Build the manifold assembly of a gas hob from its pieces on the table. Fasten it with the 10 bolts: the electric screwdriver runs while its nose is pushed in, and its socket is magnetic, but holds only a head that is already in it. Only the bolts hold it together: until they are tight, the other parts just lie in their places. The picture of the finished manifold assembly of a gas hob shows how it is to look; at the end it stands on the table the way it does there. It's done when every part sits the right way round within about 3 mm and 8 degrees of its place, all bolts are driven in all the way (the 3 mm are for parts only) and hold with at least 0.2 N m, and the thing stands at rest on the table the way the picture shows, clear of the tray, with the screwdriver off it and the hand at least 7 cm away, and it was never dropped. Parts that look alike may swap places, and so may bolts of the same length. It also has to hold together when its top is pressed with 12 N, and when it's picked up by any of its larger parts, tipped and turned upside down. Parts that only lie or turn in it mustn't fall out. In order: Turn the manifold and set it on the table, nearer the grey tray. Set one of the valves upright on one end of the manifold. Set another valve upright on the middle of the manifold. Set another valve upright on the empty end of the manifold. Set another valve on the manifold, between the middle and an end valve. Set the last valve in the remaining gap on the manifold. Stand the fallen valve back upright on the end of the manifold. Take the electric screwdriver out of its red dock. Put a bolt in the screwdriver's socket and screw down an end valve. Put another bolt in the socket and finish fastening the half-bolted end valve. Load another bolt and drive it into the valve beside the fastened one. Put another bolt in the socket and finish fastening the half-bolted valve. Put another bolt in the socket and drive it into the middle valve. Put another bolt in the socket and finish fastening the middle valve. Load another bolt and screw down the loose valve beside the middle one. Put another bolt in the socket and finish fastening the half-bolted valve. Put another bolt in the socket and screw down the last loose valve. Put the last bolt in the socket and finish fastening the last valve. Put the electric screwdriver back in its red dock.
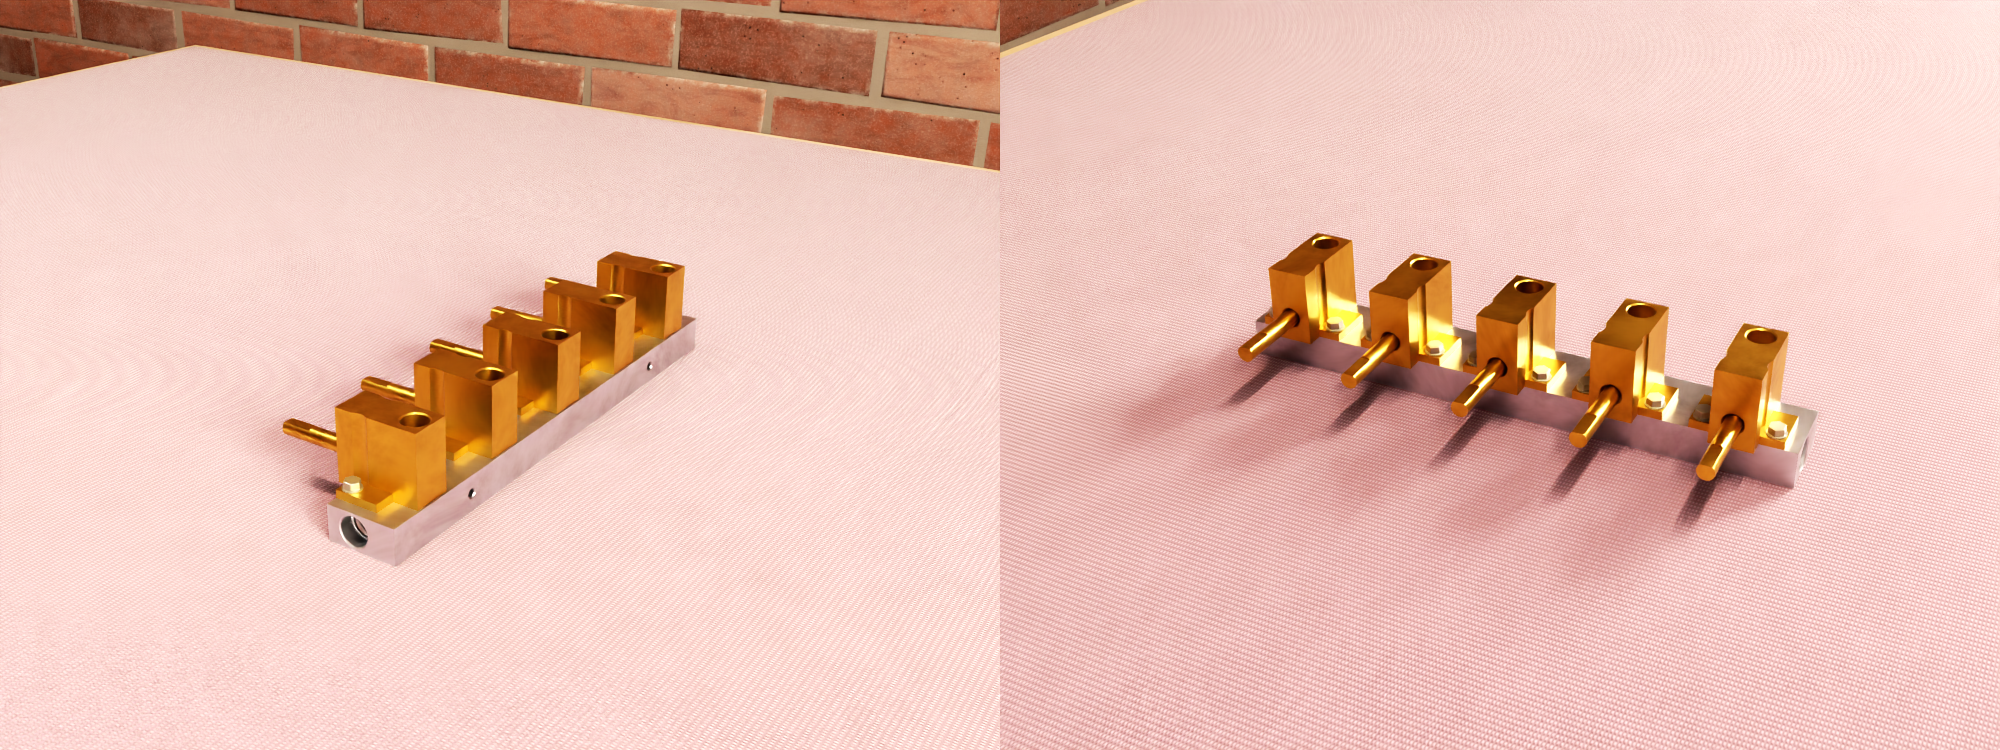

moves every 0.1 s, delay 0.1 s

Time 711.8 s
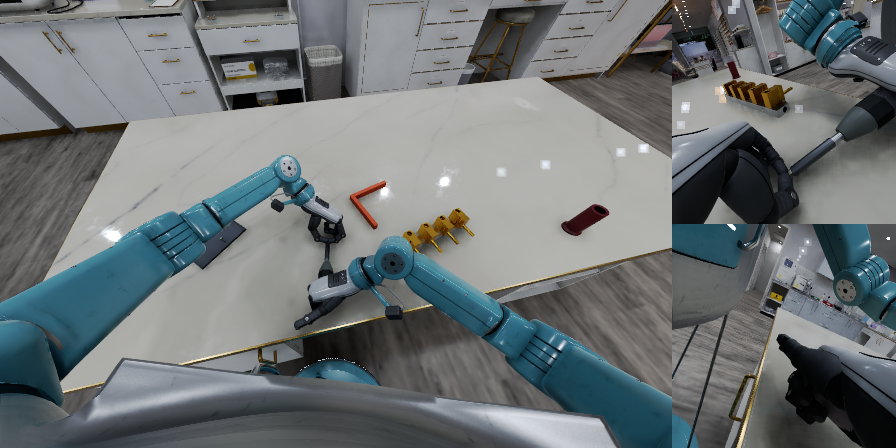C554 R489633283478593470402479507000t565596579i522533564m505529563e581601258 L493634330499589455400500502000t518459605i519446607m507455562e427581300

hold
R500500504
R500500503 L500502498i503513490
hold
R500499503
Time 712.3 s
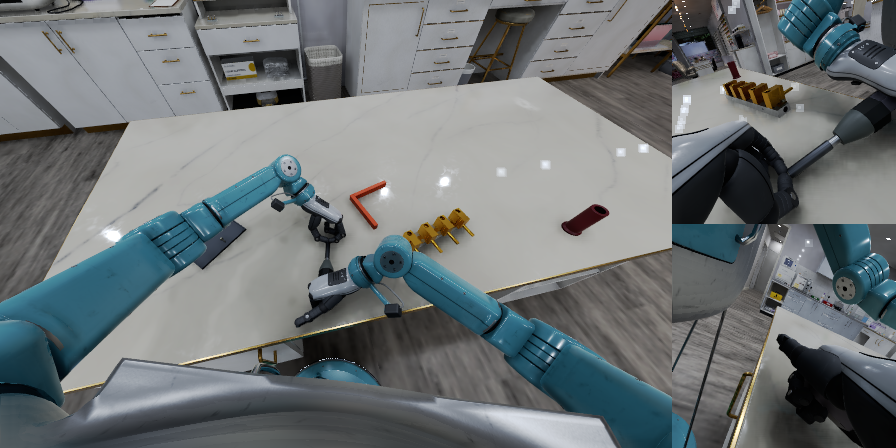C554 R489634285478593471402479507000t565596579i522533564m505529563e581601258 L494634330499589455400500502000t518459605i519446607m507455562e428581300

hold
hold
hold
hold
hold
R501500502
Lt502490496
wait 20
Lt502491496
hold
hold
hold
Li503513489
hold
hold
hold
hold
hold
hold
hold
hold
hold
hold
hold
hold
R500499503 Lt502492497i503512490
R500498502 Lt501496499i501506496
R501498501 Lt500501500i501500500
